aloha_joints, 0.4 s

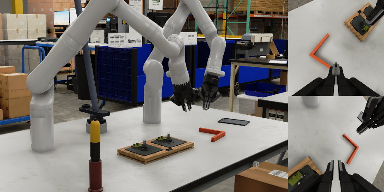R joints 42 40 -1 85 -37 47 -56, 404 182 923, -14 49 -86, 62 72 31, 11. L joints -59 27 -37 124 -18 39 82, 379 364 898, 12 -44 -89, -70 -67 23, 2. Camera 1469 -1156 1275, -69 70 -18, 71 71 1
[-1.031, 0.468, -0.639, 2.169, -0.306, 0.688, 1.438, 0.02, 0.738, 0.701, -0.016, 1.475, -0.650, 0.820, -0.971, 0.13]

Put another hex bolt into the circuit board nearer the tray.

[-1.091, 0.569, -0.888, 2.213, -0.322, 0.577, 1.793, 0.00, 0.701, 0.736, -0.020, 1.475, -0.900, 0.818, -1.310, 0.13]
